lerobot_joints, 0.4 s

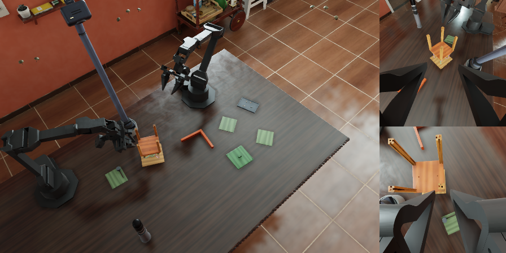R joints 68 -3 98 -2 59 5, 231 -73 220, 20 39 -90, 89 -45 0, 24. L joints 71 -45 123 0 52 -1, 147 206 314, 24 -73 -65, -95 -31 0, 50. Camera 941 -272 1317, -46 34 -82, 63 77 -3
{"right_j1.pos": 67.6, "right_j2.pos": -2.7, "right_j3.pos": 97.8, "right_j4.pos": -2.2, "right_j5.pos": 59.2, "right_j6.pos": 4.8, "right_grip.pos": 36, "left_j1.pos": 71.4, "left_j2.pos": -45.2, "left_j3.pos": 123.0, "left_j4.pos": 0.5, "left_j5.pos": 52.5, "left_j6.pos": -0.6, "left_grip.pos": 76}

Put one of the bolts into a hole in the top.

{"right_j1.pos": 67.6, "right_j2.pos": -2.8, "right_j3.pos": 97.7, "right_j4.pos": -2.2, "right_j5.pos": 59.2, "right_j6.pos": 4.8, "right_grip.pos": 36, "left_j1.pos": 71.4, "left_j2.pos": -45.2, "left_j3.pos": 123.0, "left_j4.pos": 0.5, "left_j5.pos": 52.5, "left_j6.pos": -0.7, "left_grip.pos": 76}
